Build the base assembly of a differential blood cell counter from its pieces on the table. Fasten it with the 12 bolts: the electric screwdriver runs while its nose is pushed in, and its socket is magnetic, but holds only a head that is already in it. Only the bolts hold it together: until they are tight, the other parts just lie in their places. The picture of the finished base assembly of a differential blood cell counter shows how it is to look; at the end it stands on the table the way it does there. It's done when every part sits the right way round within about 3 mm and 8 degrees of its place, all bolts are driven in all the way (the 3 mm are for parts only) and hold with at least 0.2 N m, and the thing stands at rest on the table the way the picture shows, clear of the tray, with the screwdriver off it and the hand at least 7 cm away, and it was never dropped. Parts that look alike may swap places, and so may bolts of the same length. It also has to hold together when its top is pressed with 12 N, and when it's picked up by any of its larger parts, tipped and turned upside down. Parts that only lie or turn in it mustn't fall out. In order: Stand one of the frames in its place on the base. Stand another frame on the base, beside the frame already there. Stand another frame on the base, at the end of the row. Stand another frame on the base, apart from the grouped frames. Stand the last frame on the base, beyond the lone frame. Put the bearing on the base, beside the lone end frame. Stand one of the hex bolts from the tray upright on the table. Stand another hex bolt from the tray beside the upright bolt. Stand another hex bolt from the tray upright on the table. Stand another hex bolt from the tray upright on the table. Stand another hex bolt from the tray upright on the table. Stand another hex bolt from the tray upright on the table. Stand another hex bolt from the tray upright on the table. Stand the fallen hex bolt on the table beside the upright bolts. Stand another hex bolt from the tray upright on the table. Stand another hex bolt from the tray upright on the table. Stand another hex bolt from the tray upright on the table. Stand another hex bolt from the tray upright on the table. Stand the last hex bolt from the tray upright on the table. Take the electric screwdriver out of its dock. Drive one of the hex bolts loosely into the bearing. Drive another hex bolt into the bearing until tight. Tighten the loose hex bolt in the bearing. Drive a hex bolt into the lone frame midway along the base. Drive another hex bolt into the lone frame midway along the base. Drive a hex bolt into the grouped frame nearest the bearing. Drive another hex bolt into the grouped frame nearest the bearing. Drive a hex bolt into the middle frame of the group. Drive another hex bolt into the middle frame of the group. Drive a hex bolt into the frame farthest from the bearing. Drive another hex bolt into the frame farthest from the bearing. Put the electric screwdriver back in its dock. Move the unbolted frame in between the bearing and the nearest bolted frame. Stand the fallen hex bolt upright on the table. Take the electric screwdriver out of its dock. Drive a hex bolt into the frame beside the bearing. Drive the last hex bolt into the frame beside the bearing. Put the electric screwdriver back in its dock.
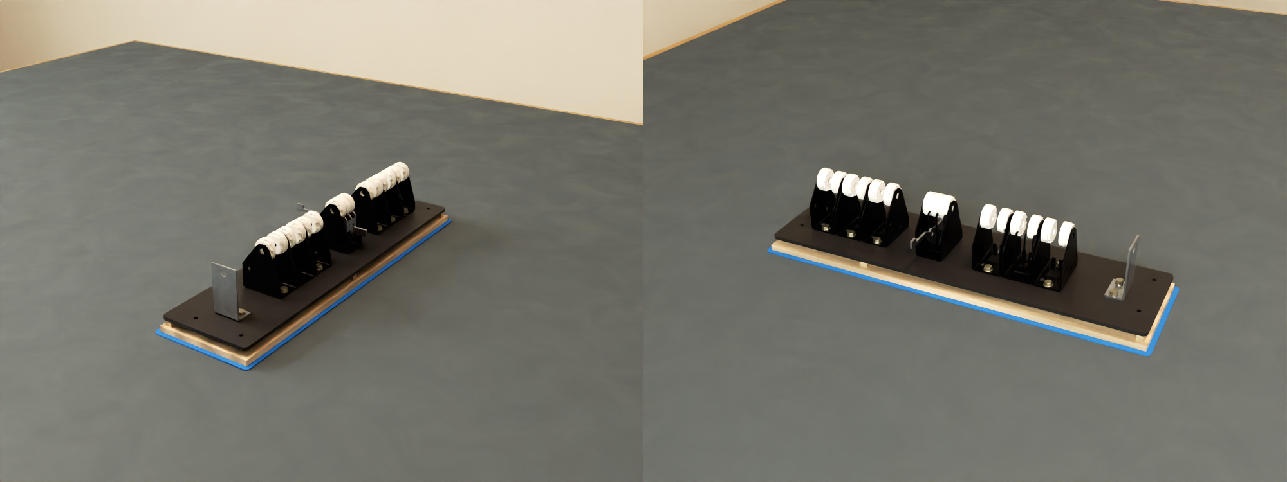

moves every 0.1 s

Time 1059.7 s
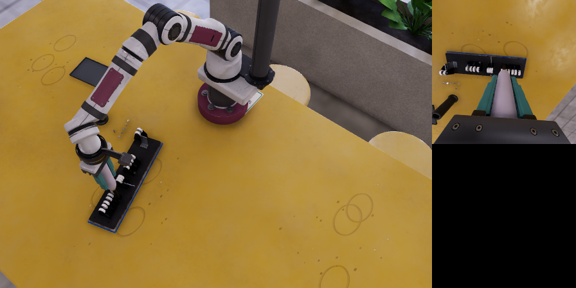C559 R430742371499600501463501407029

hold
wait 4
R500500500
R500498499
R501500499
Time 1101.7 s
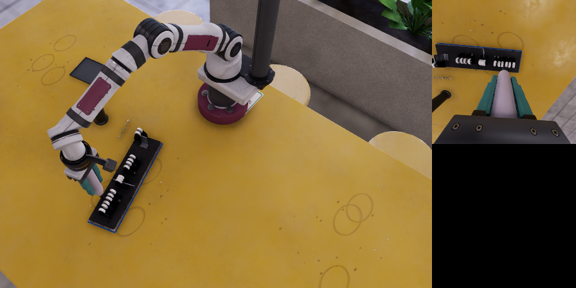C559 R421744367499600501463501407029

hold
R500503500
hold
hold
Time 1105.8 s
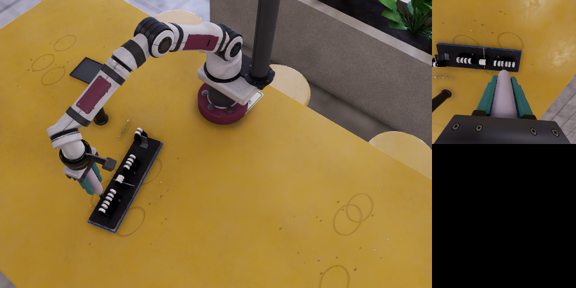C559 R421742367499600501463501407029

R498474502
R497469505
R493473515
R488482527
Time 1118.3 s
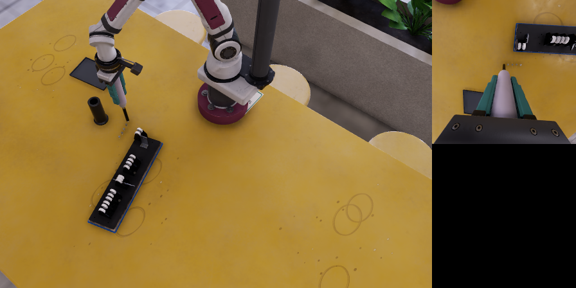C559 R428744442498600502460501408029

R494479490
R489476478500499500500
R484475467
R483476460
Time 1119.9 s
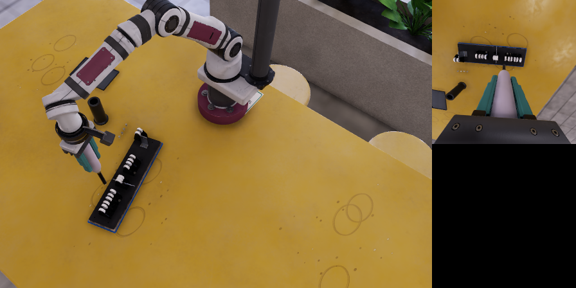C559 R423727373499600503462502407029

R515518470
R511523483
R506525493
R502523498
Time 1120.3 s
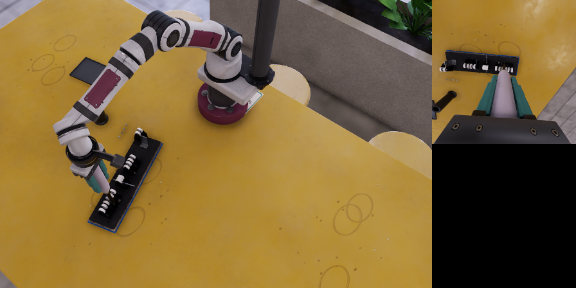C559 R428736365500600501463501407029

R500517500
R500510501
R500504501
R500501500
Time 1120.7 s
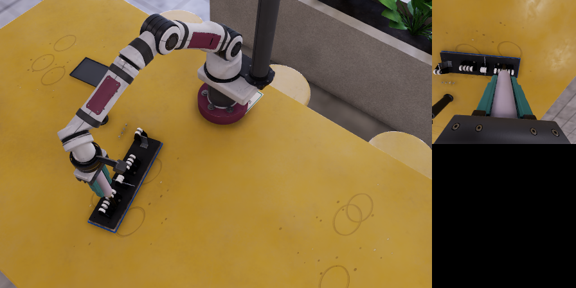C559 R428741365500600501463501407029

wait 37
R499499500
hold
hold
hold
hold
hold
hold
hold
hold
hold
hold
hold
hold
hold
hold
R500500500
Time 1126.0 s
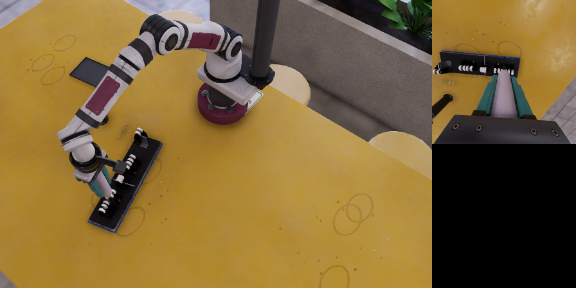C559 R428741365500600501463501407029

R499502500
R499504500
hold
hold
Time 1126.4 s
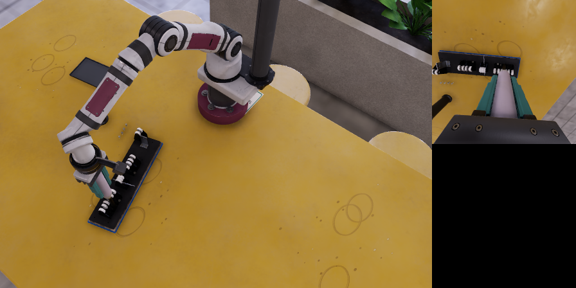C559 R427743365500600501463501407029

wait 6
R500500500
R500502500
R500503500
R500503500
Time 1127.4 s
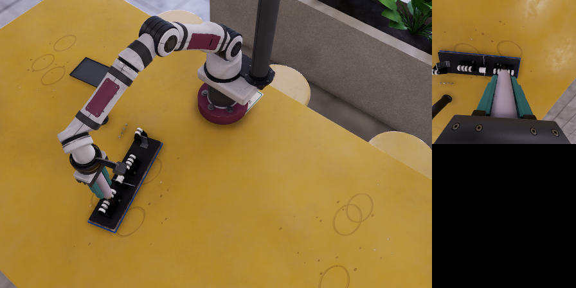C559 R427743365500600501463501407029

R500504500
R500503500
hold
R500503500
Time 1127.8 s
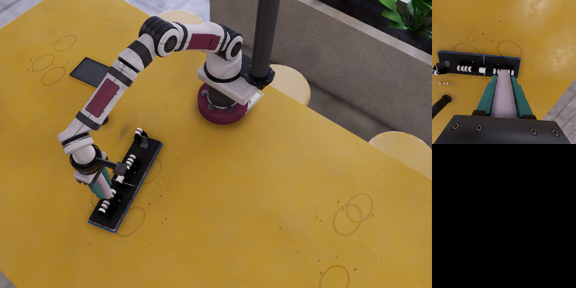C559 R427743365500600501463501407029

hold
hold
R500503500
hold
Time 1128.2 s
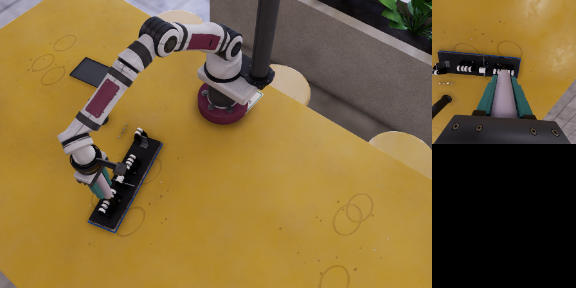C559 R427744365500600501463501407029

hold
R500504500
hold
hold
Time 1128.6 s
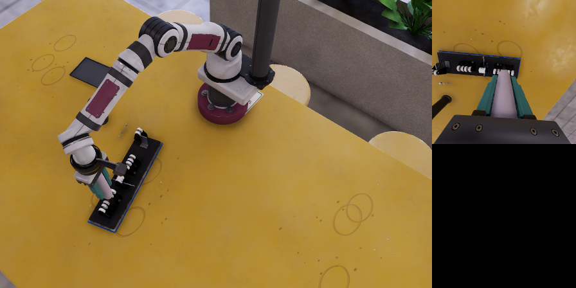C559 R427744365500600501463501407029

hold
hold
hold
hold
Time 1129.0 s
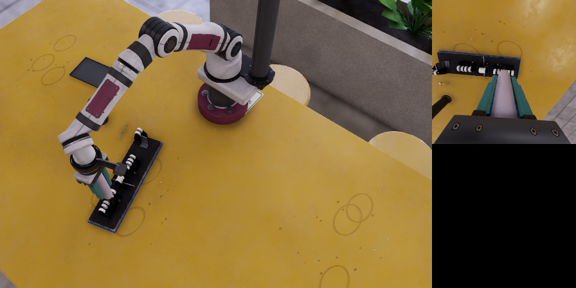C559 R427744365500600501463501407029

hold
R500504500
hold
hold
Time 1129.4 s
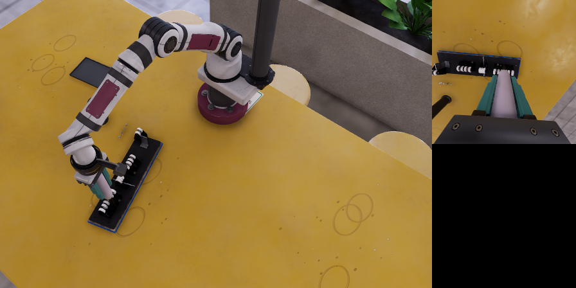C559 R427744365500600501463501407029

hold
hold
hold
R500504500
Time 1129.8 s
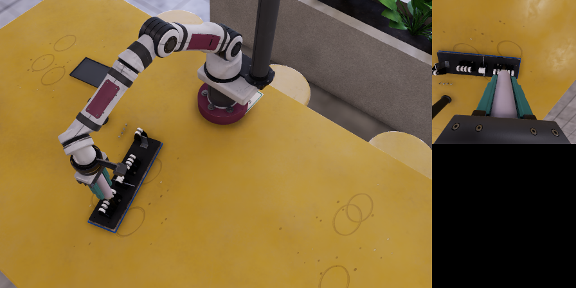C559 R427744365500600501463501407029

hold
hold
R500504500
hold
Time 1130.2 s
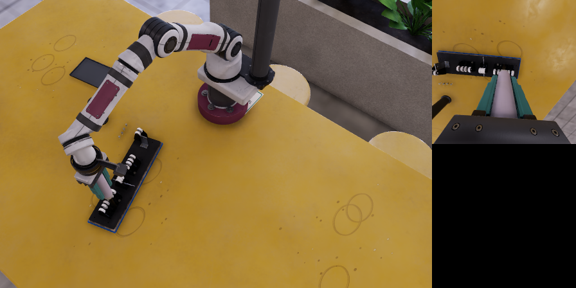C559 R427745365500600501463501407029

hold
hold
R500504500
hold
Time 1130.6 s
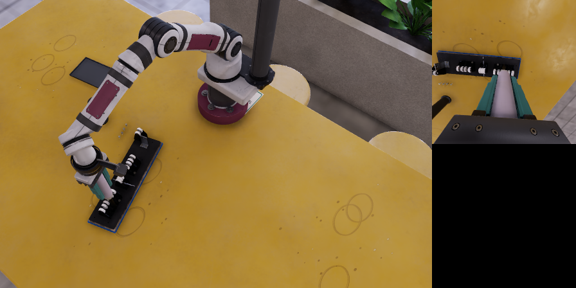C559 R427745365500600501463501407029

R500504500
hold
R499504500
hold
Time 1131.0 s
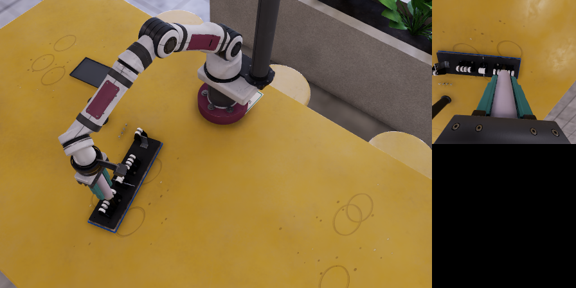C559 R427745365500600501464501407029

hold
R500504500
hold
hold
hold
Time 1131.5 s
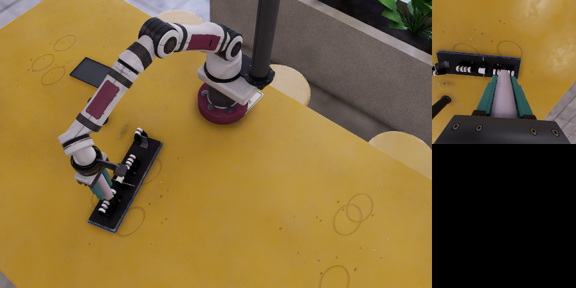C559 R427745365500600501463501407029

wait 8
R500502500
R500499499
R500495499
R500491500
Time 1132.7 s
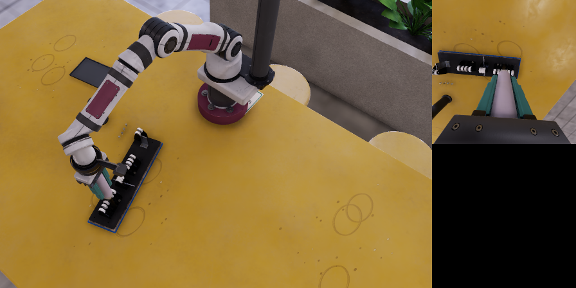C559 R427744365500600501463501407029

R500483500
R500474500
R498470504
R496469510
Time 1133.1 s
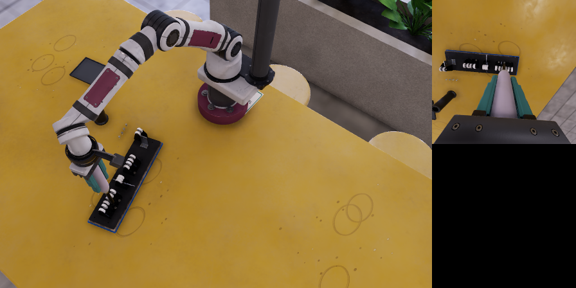C559 R427733366500600501463501407029

R490474520
R484481530
R482487540501499501500
R483490546
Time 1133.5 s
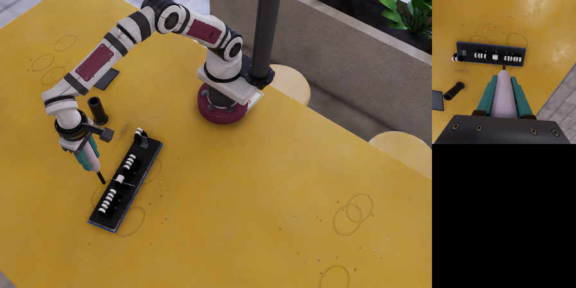C559 R421726379499600500464500407029

R485493550
R487496552
R490499552
R495501551
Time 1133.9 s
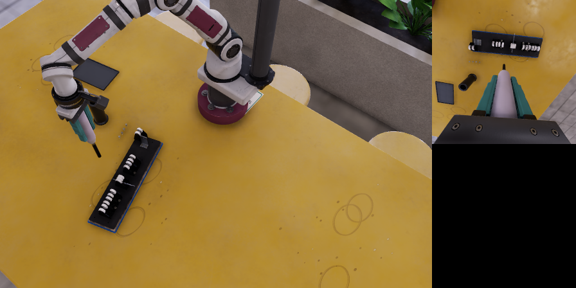C559 R416725399499600500464500407029

R499505550502499500500
R502509550
R506512549
R509514548501500500500
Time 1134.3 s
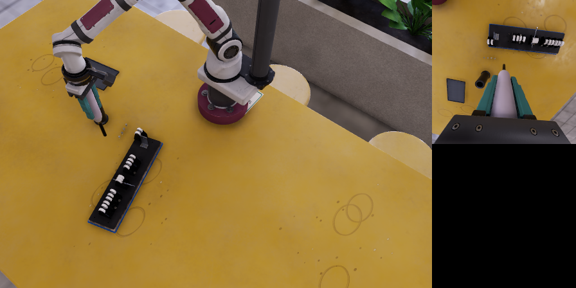C559 R417729419498600501465500406029

R511517546
R514521544
R514523537501500500500
R512523527
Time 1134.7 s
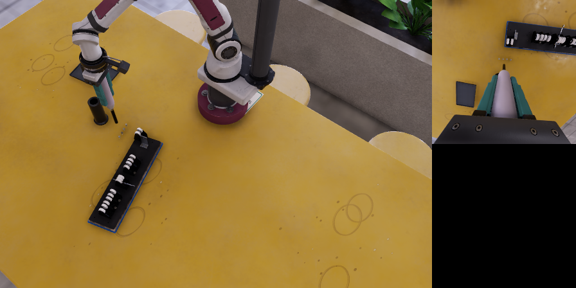C559 R422738436498600500465500406029

R509519516
R505513509501501500500
R502507503
hold
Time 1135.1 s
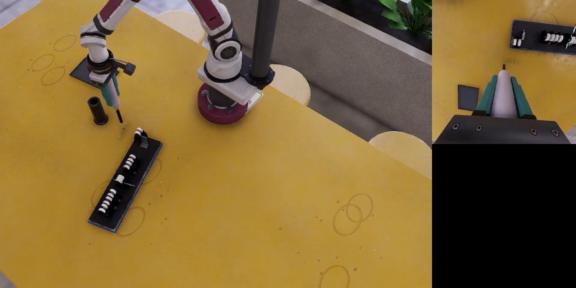C559 R424743439498600501464500407029

hold
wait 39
R501500500
R505502499
R510504498
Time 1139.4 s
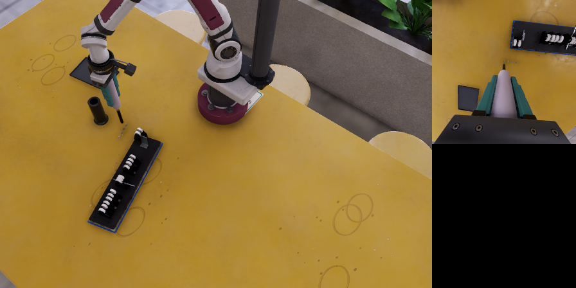C559 R425744439498600501464500407029

R509504498
hold
hold
R500499500
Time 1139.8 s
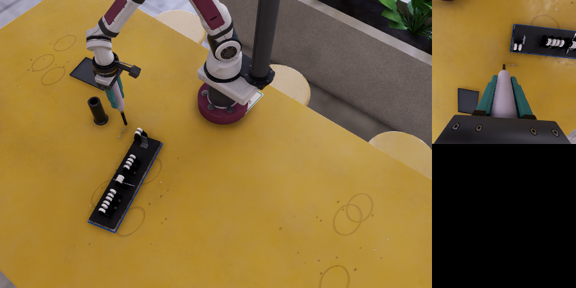C559 R427745438498600501464500407029

hold
hold
hold
hold
hold
hold
hold
hold
hold
hold
hold
hold
hold
hold
hold
hold
hold
hold
hold
hold
hold
R500499499
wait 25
R500499501
hold
hold
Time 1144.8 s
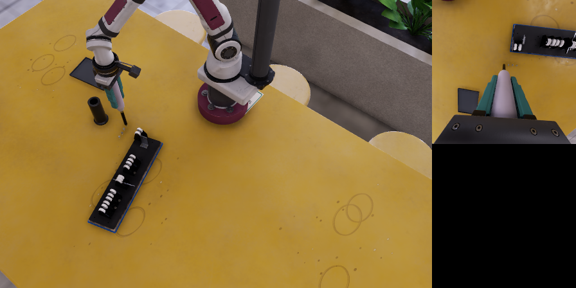C559 R427745438498600501464500407029

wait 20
R500500500
R500501500
R500502500
hold
hold
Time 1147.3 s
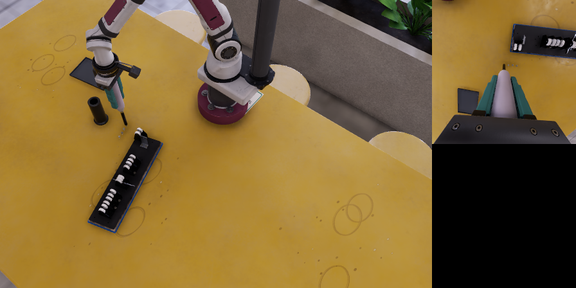C559 R427745438498600501464500407029

hold
hold
hold
hold
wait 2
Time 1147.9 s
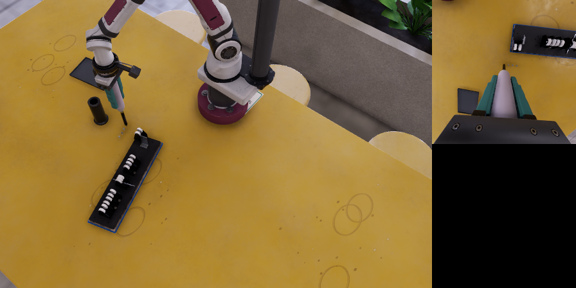C559 R427745438498600501464500407029

hold
hold
hold
hold
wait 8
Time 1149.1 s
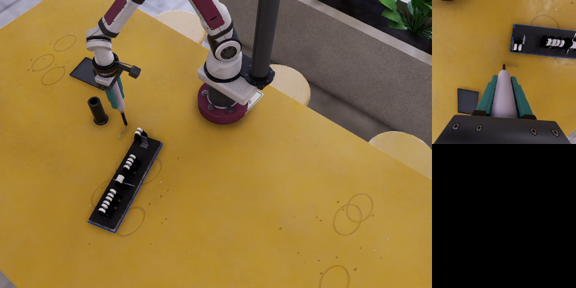C559 R427745438498600501464500407029

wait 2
R500500500
R500498500
R500497500
R500497500
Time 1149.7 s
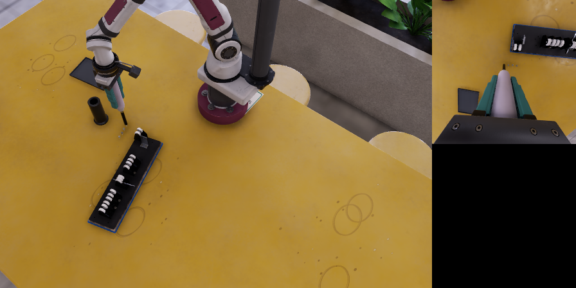C559 R427745438498600501464500407029

hold
hold
hold
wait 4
R497497501
